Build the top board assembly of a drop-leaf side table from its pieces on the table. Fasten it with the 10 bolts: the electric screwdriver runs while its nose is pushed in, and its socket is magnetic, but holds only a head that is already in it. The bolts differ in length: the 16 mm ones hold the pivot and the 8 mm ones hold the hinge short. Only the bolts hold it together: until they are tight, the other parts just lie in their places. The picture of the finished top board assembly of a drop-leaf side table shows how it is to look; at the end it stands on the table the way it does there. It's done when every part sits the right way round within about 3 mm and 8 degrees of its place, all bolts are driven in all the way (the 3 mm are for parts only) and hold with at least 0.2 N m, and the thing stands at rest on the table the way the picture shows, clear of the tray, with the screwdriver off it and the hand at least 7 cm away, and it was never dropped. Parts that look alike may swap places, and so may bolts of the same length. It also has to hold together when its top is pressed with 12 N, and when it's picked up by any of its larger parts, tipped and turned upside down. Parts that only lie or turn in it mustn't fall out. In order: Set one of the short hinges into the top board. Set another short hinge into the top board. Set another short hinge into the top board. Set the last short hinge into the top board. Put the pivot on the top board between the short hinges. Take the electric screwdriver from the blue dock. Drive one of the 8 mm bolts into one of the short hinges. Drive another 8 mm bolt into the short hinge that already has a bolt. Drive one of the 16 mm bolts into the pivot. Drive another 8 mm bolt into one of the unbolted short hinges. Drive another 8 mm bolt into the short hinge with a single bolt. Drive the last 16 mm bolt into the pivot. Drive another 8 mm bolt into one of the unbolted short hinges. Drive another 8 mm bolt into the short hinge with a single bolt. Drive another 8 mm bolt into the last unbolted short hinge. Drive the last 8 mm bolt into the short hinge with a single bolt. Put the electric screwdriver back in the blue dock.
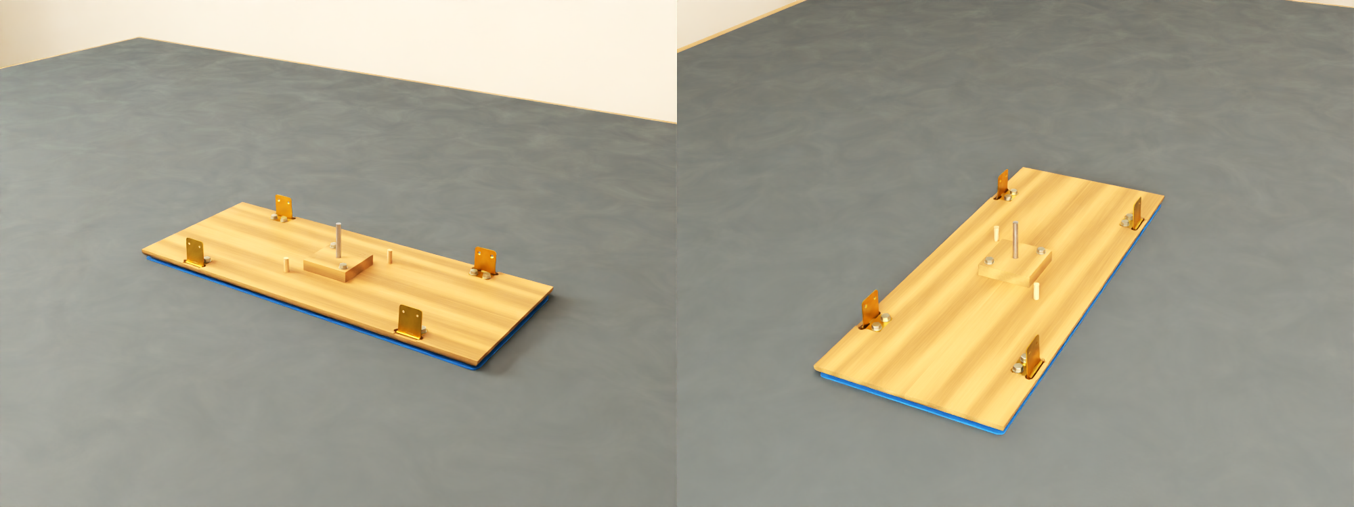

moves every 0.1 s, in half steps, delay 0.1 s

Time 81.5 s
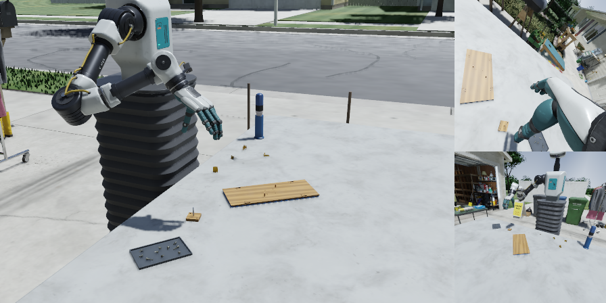C521 R480605568500600501590500457096t515488623i521606624m504606625r487607622l472604602e383586582

R504498502
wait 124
Ri499500500m500490500r500497501
Ri497500500m500466493r500476499l501488505
Ri495500500m501446471r501442481l505457504
Ri495500500m502452457r502441455l507438480
Rm501475463r503464451l505451456
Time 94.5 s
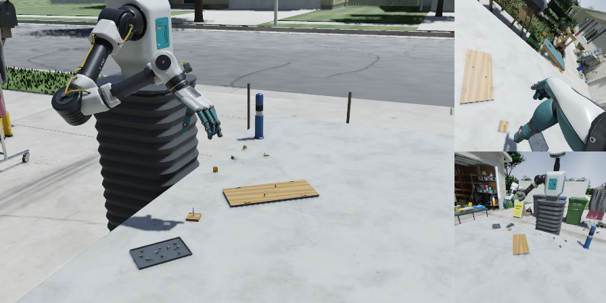C521 R480605568500600501590500457079t515488623i517605624m505558607r488561612l475573609e383586582

Rl503480459
Rm501498493
Rm501499494l500501492
Rm500500496r500500498l500501497
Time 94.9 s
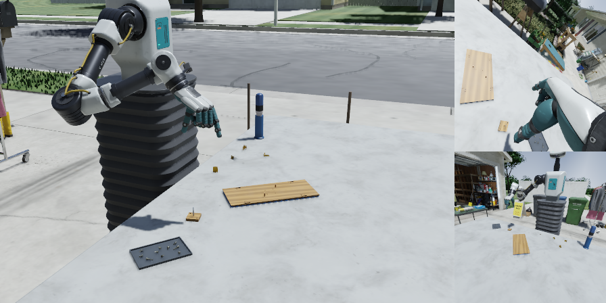C521 R480605568500600501590500457072t515488623i515605624m506543578r490540570l479539563e383586582

Rr500500498l500501497
Rr500501496
Rr500500498l500500499
Rr500500498
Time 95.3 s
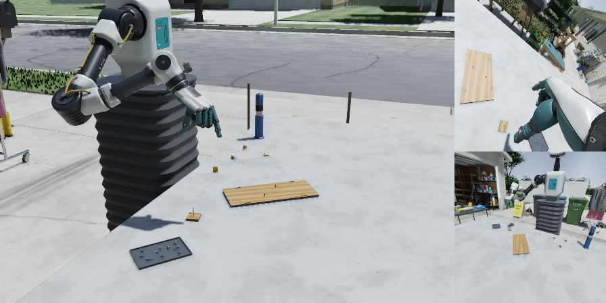C521 R480605568500600501590500457072t515488623i515605624m506544575r490540566l478539560e383586582

Rr500500499
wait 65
B500502500
B500508500
B499517500
B498526500
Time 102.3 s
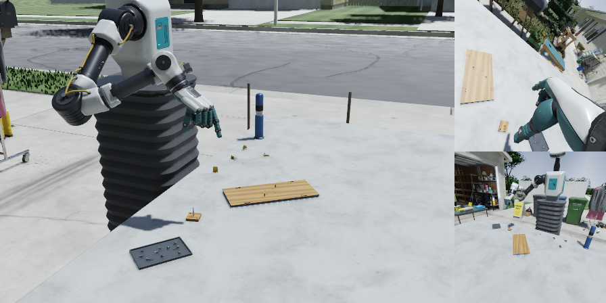C521 R480605569500600501590500457072t515488623i515605624m506544575r490540566l478539560e384587585

B498534500
B498542500
B498549500
B497554501
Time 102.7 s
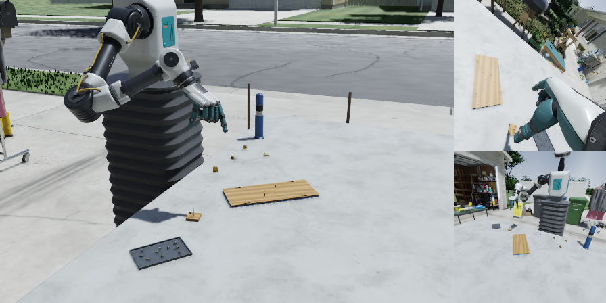C521 R486605584500600501590500457072t515488623i515605624m506544575r490540566l478539560e391587601

B497559501
B496563500
R504498504 B496566500
B496567500
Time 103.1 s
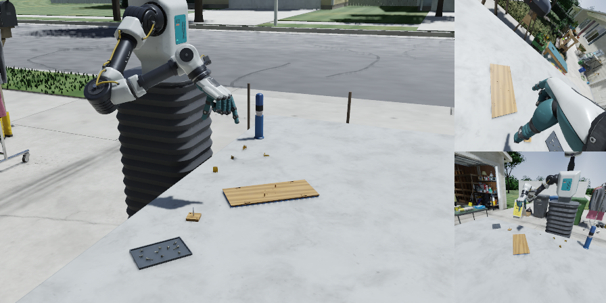C521 R496605607500600501590500457072t515488623i515605624m506544575r490540566l478539560e401587626

B497567500
B497566500
B497563501
B497560501
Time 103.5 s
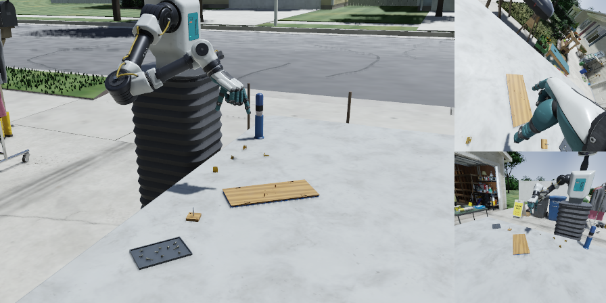C521 R507605634500600501591500458072t515488623i515605624m506544575r490540566l478539560e411586651

B497554500
B497549500
B497541500
B498534500
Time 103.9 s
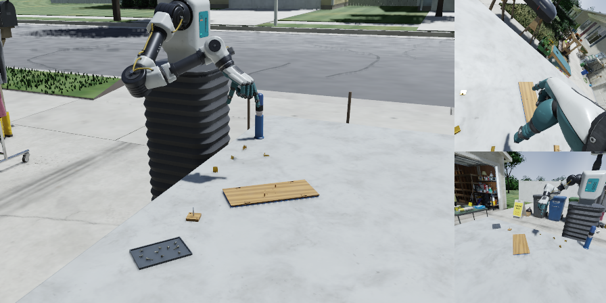C521 R516605655500600501591500458072t515488623i515605624m506544575r490540566l478539560e419586670

R500498500 B499526500
B499517500
B499508500
hold
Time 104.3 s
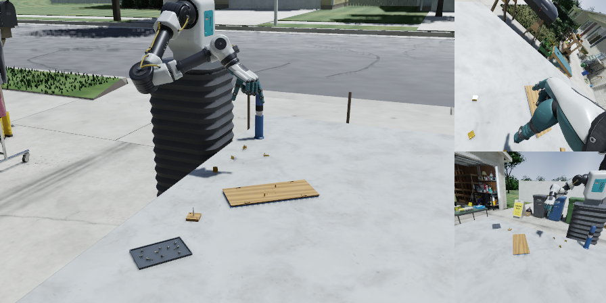C521 R519605664500600501591500458072t515488623i515605624m506544575r490540566l478539560e421585677

hold
hold
hold
hold
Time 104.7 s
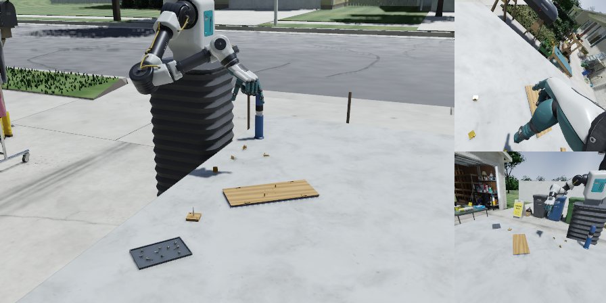C521 R519605663500600501591500458072t515488623i515605624m506544575r490540566l478539560e422586677

hold
hold
hold
hold
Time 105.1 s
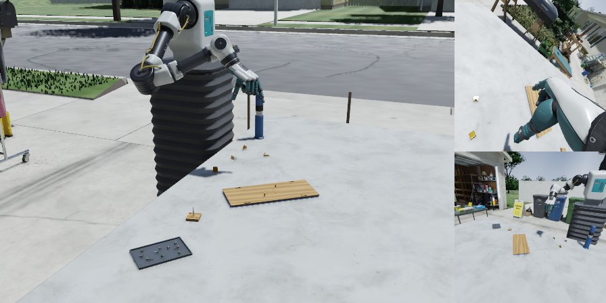C521 R519605664500600501591500458072t515488623i515605624m506544575r490540566l478539560e422586678

hold
hold
hold
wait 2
R502502502t500503501i500497501
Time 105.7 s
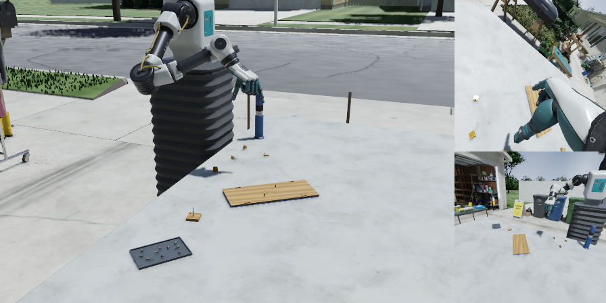C521 R519605664500600501591500458072t515488623i515605624m506544575r490540566l478539560e422586678

R500514498
R496532490502502500500t500504501i500494501
R493554484502504498500t500504501i500496501
R485570477502504498500t500509502i500488502m500500499r500500499l500500499
